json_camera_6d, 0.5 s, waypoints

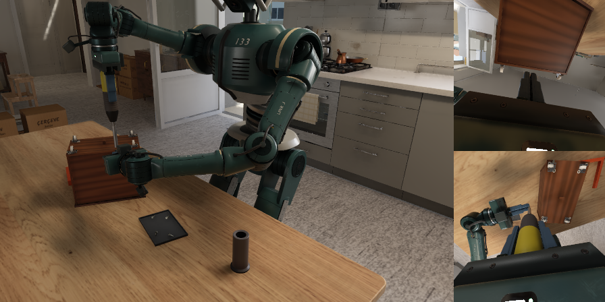R -324 -154 937, -1 93 37, -54 -32 78, 37. L -322 13 993, -53 -16 84, -84 21 -49, 2. Base. Camera 577, 1 -93 -38
{"right": {"position": [-0.324, -0.154, 0.937], "rotation": [-0.843, 0.196, -0.502, -0.539, -0.320, 0.780], "gripper": 0.037}, "left": {"position": [-0.322, 0.013, 0.993], "rotation": [0.095, 0.966, 0.241, -0.845, 0.206, -0.494], "gripper": 0.002}, "base": [0.000, 0.000, 0.000]}

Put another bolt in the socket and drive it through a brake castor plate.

{"right": {"position": [-0.327, -0.144, 0.940], "rotation": [-0.843, 0.195, -0.502, -0.538, -0.319, 0.780], "gripper": 0.001}, "left": {"position": [-0.321, 0.012, 0.993], "rotation": [0.091, 0.967, 0.238, -0.845, 0.202, -0.495], "gripper": 0.000}, "base": [0.000, 0.000, 0.000]}
